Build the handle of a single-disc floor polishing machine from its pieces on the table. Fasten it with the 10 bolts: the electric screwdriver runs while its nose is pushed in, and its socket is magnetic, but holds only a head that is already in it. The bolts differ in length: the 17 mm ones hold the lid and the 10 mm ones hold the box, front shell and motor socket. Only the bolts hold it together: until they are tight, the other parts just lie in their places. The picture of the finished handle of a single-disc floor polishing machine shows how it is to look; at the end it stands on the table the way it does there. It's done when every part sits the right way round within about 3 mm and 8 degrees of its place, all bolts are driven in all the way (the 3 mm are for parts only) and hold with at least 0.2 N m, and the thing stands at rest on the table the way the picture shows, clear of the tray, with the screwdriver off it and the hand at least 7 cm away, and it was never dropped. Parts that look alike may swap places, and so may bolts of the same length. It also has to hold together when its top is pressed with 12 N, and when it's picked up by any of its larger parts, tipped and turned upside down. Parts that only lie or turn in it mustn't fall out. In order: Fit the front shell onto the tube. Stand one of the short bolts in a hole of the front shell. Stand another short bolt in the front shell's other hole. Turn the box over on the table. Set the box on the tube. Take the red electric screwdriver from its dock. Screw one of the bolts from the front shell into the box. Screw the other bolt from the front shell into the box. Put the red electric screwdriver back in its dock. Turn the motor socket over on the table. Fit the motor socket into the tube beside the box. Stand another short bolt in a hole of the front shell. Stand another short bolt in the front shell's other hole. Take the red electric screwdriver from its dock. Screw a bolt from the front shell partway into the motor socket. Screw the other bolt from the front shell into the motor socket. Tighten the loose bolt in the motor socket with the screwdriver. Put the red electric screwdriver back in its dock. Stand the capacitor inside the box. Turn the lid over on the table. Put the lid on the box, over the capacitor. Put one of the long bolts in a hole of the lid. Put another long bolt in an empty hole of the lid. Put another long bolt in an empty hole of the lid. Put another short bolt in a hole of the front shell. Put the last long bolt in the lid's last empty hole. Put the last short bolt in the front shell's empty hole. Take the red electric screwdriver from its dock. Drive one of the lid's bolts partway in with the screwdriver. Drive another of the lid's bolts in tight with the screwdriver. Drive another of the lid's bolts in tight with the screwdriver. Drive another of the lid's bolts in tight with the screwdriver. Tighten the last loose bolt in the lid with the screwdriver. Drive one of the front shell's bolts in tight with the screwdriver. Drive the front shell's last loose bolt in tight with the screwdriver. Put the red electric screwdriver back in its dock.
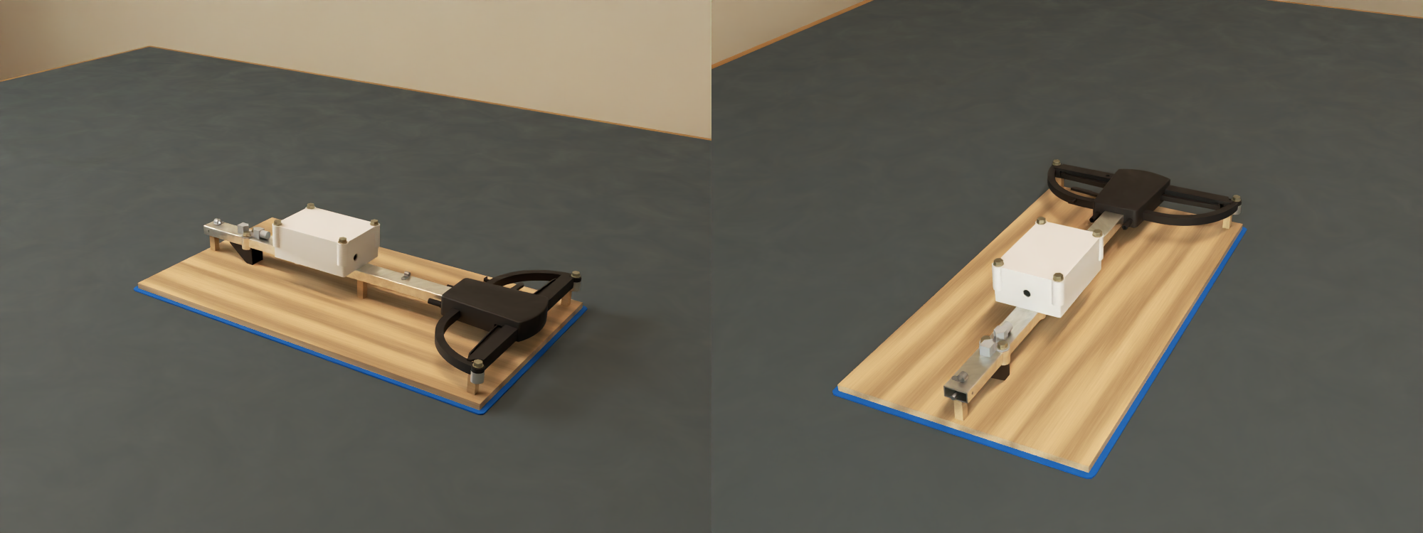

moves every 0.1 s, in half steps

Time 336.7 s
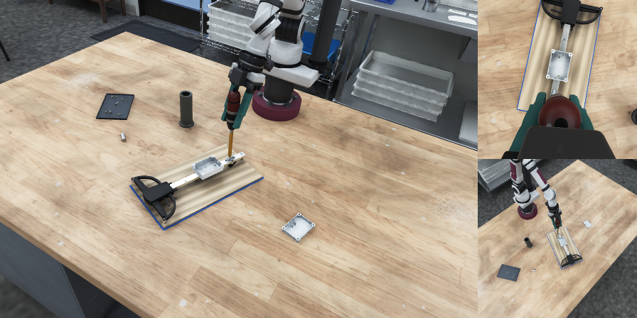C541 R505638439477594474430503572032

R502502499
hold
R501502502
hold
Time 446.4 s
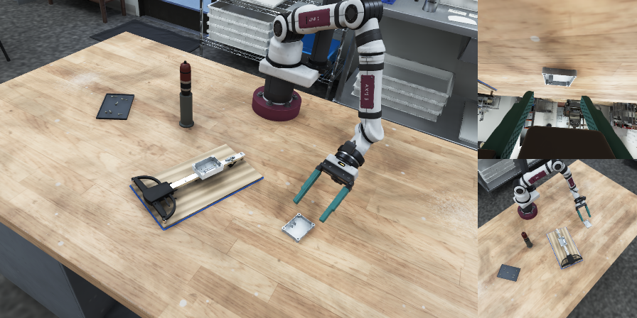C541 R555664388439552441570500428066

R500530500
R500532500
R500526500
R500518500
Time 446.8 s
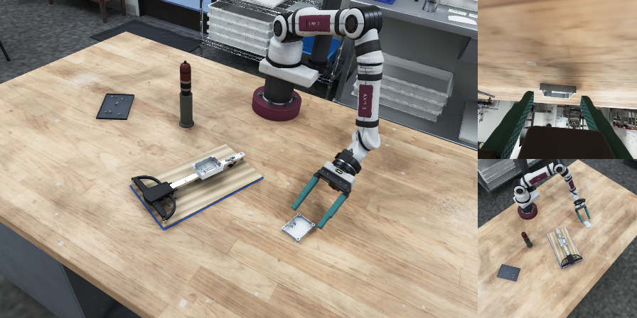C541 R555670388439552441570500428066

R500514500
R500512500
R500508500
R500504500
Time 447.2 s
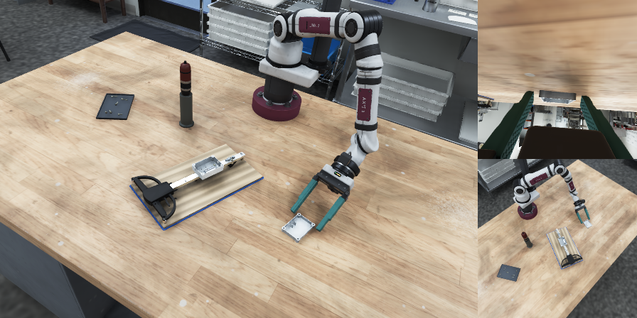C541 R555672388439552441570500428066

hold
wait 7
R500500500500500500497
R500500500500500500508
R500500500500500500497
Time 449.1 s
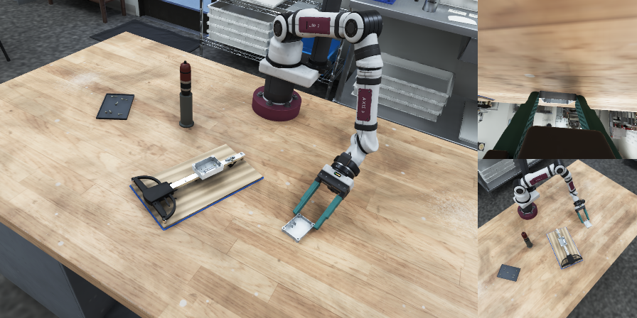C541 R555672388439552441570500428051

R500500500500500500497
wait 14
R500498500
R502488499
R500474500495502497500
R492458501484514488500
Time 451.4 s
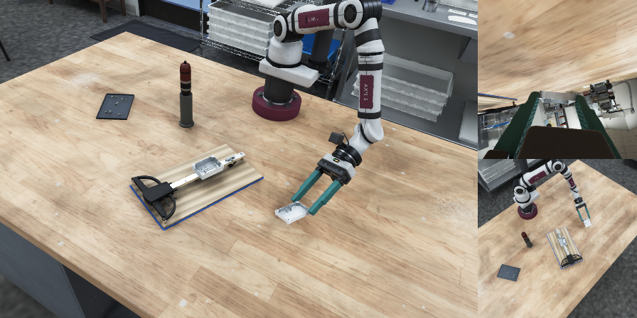C541 R549659389432549445542465416051

R460470506440562465500
R460476506439562467500
R460478506437562468500
R460482506438562470500
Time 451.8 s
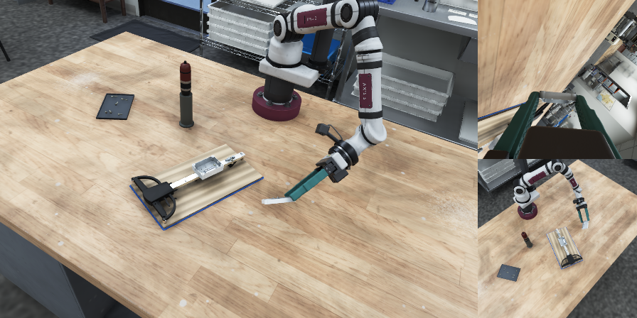C541 R539653391422546457492425434051

R460486506436562470500
R460490506435562473500
R462492506434560477500
R463496508434560479500
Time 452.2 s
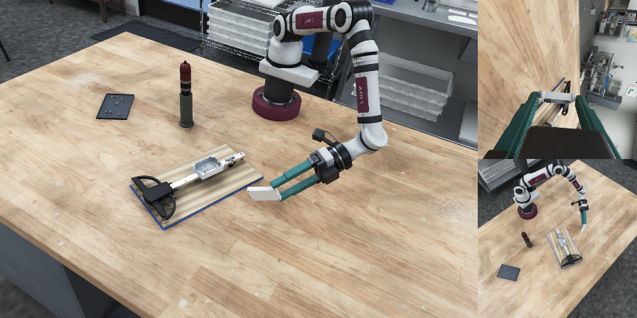C541 R531651394416546472456411487051

R464498507434562479500
R464500505433562482500
R464500505432562486500
R464504505433562488500
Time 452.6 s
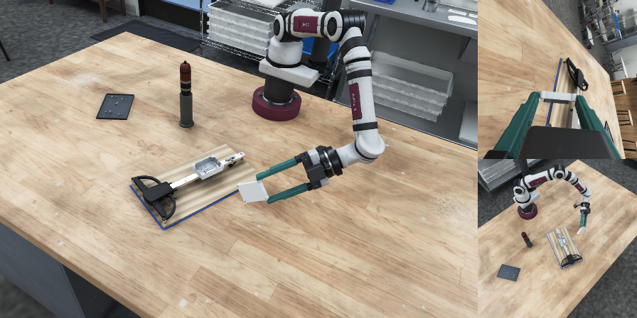C541 R524652396413548489453427550051

R464506505433564488500
R464508505434564490500
R466510505435564494500
R468510504439562494500
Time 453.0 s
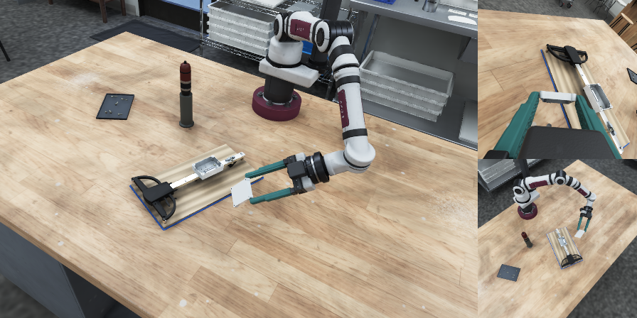C541 R517655397416553505484465592051

R470512505444558497500
R477512505455548498500
R480514504466538498500
R488518502479522500500
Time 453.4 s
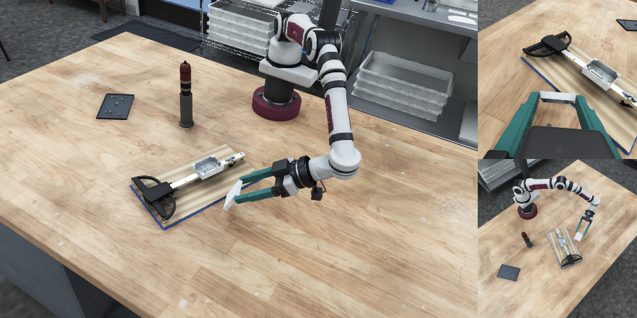C541 R513658398421559517520498598051

R494518500492510501500
R500514500
R500510500
R502506499
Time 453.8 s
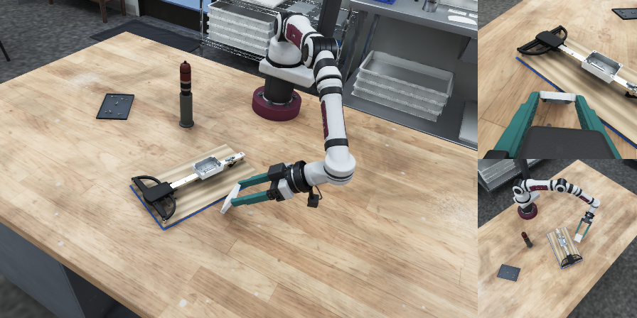C541 R512661398422560518524502597051

R502506499
hold
R502504499
R508506498
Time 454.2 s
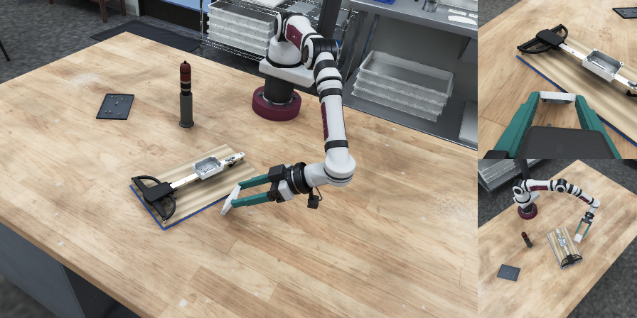C541 R512662398422560518524502597051

R515508495499500498500
R521510493498500494500
R521512493497500490496
R519514494495500485508
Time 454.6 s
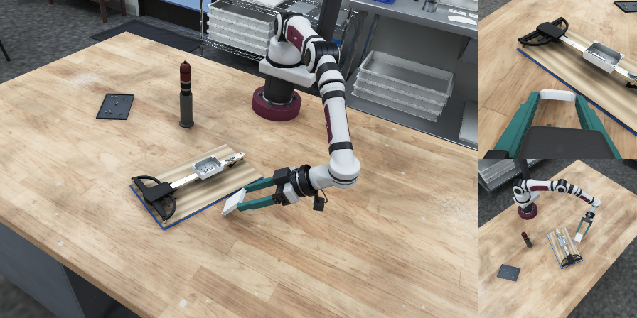C541 R516664397424562518524502597051

R517514495493500477500
R515514495491500471500
R515516495492500467500
R513516496490500463500
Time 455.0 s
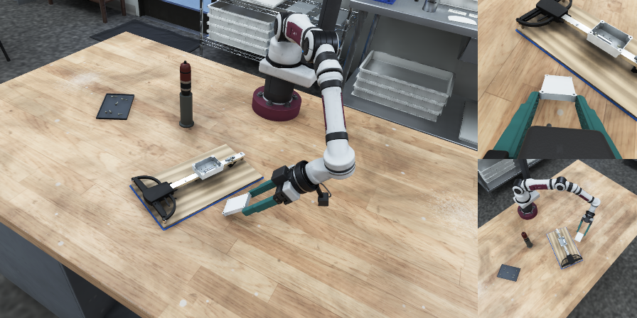C541 R520667395437576514525503597051

R512516498489500459500
R510516499488500457500
R510514497491500459500
R509514495491500459500
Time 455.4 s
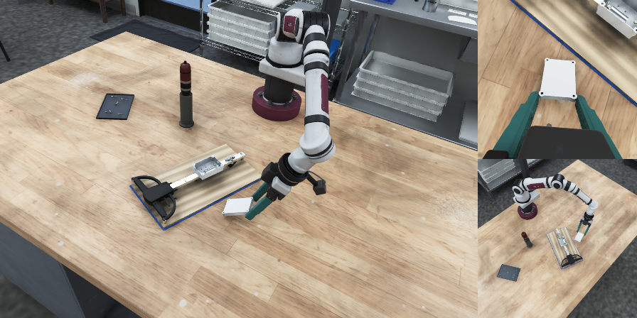C541 R523670395461592508525503597051

R508516498490500461500
R506516500490500463500
R506514500491500465500
R504512499493500471500
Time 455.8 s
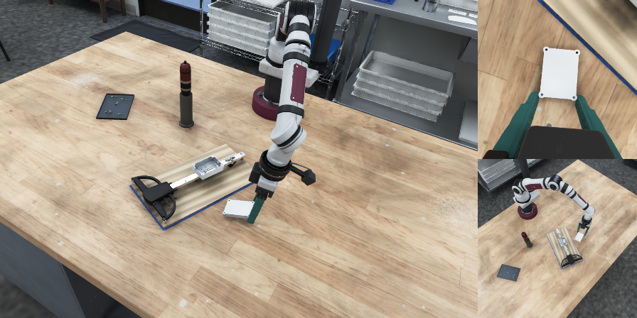C541 R524673394486599501526503596052

R501512497495500477500
R500512500495500483500
R500510500496500489500
hold
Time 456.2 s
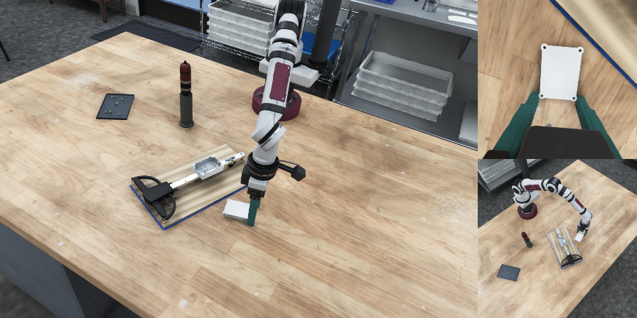C541 R525675394500600497527503596051

hold
hold
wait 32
R500500500500500500515
hold
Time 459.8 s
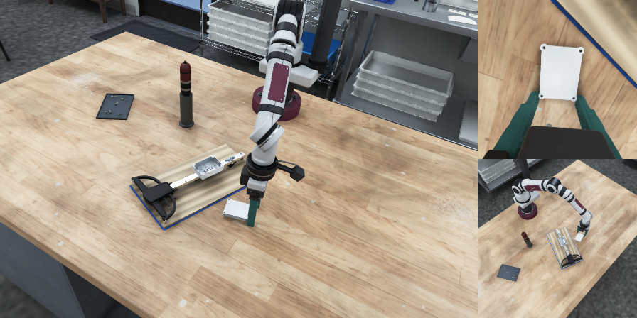C541 R525675394500600497527503596054

hold
hold
hold
R501496502
R501490502
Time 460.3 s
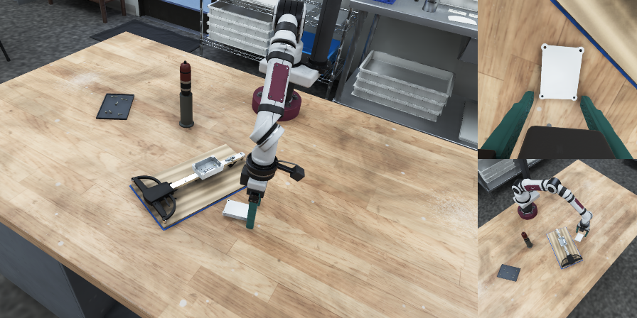C541 R525675394500600497527503596066

R500486500
R499484498
R499482498
R498484501500496500514
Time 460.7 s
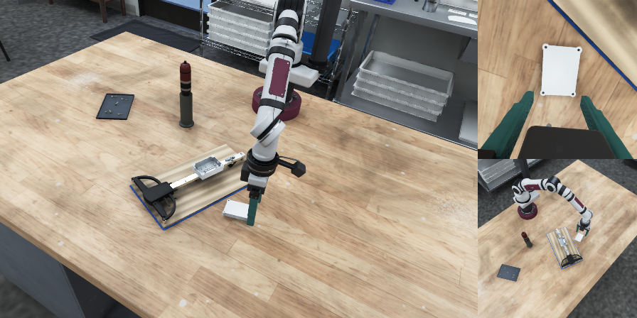C541 R525671394500600497527503596066

R498490501500486500500
R494494502501470502500
R490492503499450503500
R487490504497432503500
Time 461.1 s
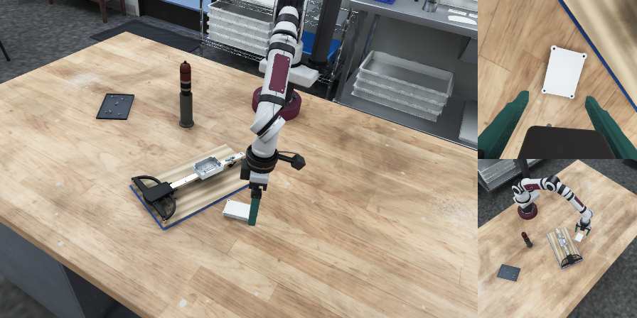C541 R523669395500600497505503600080

R484490503497416505500
R482490504497410505500
R482488504497406505500
R483486505497408505500
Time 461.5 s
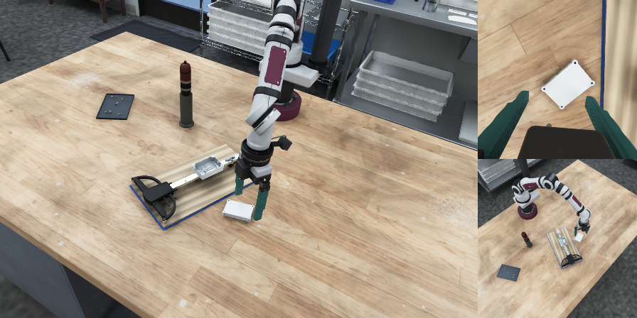C541 R519667396500600494445505583080

R485488505497414505500
R485490505497426505500
R489492504499438504500
R492494502499454504500
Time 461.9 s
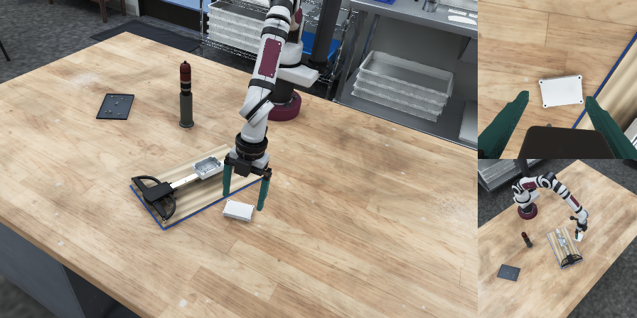C541 R514665397500600492409503541080

R494496500501468502500
R496498499500482500500
hold
hold
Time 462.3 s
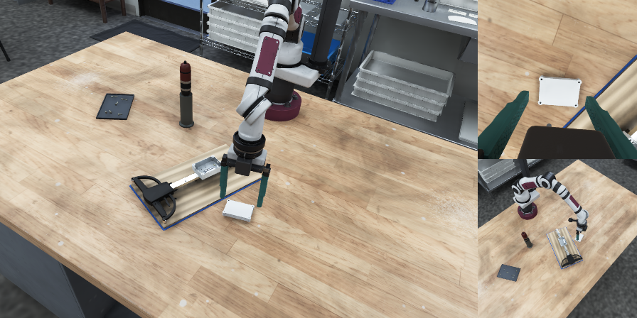C541 R513664397501600492404503527080

hold
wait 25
R500504500
R500510500
R498516501
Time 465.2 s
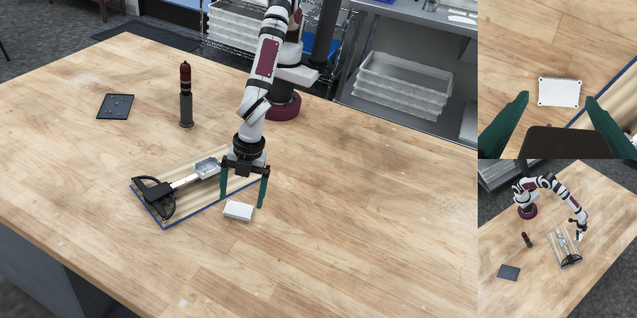C541 R513666397501600492404503527080

R498520501500498500500
R498524501
R498528501
R498524501
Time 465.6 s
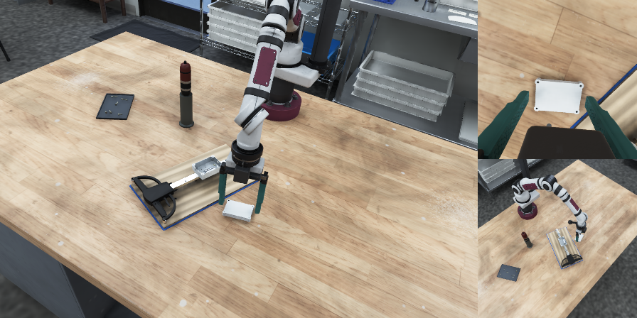C541 R513671397501600492403503526080

R498518501
R498514501
R500512500
R500508500
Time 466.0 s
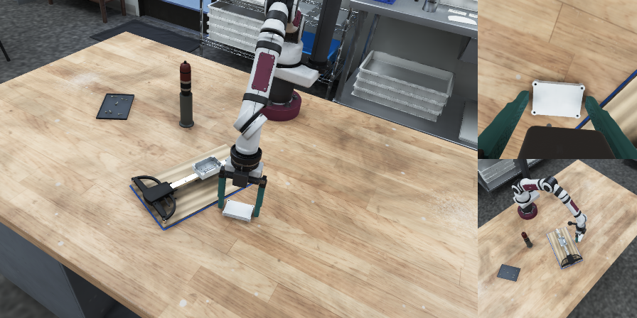C541 R513674397501600492403503526080

R500506500
hold
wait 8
R500500500500500500493
hold
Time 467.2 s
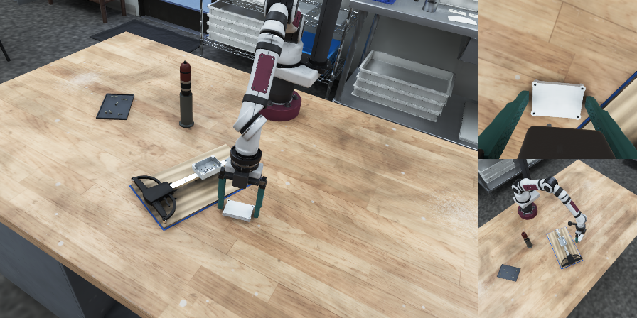C541 R513675397501600492403503526080

hold
R500500500500500500493
hold
R500500500500500500493
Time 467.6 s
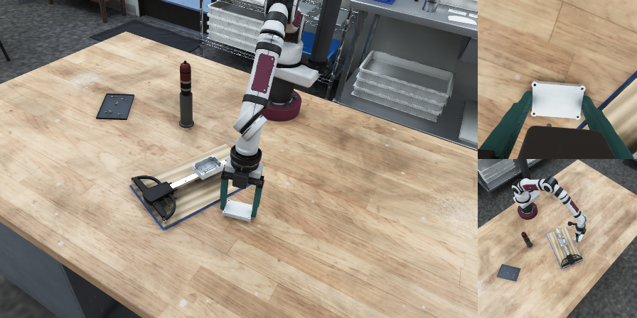C541 R513675397501600492403503526068

hold
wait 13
R500498500
R500488500
R499472503501498502500
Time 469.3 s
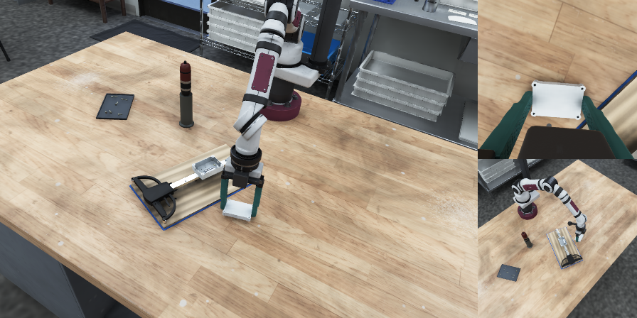C541 R513674397501600492403503526067

R493452511501490502500
R484436522502480499500
R472422543504464501500
R461420563507448502500
